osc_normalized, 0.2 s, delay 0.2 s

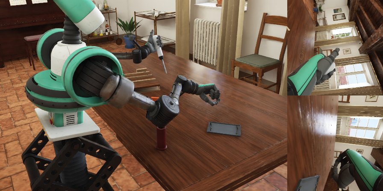R 684 -144 85, 31 -76 -57, 94 31 10, 0, tips 18 41 106, 19 53 107, 7 45 63, -10 43 56, -22 42 51. L 672 305 351, 83 -31 47, -45 -86 23, 0, tips 68 -94 79, 21 -35 77, 5 -29 66, -11 -27 62, -26 -32 68. Base. Camera -230 -1033 706, 44 79 -41, 86 -50 -4

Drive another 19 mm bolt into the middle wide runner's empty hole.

[0.033, 0.089, 0.049, -0.184, 0.000, 0.114, 1.00, 0.000, 0.000, 0.000, 0.000, 0.000, 0.000, 0.000, 0.000, 0.000, 0.000, 0.000, 0.000, 0.000, 0.000, 0.000, 0.109, -0.241, 0.030, -0.075, -0.014, -0.055, 1.00, 0.000, 0.000, 0.000, 0.000, 0.000, 0.000, 0.000, 0.000, 0.000, 0.000, 0.000, 0.000, 0.000, 0.000, 0.000, 0.000, 0.000, 0.000]
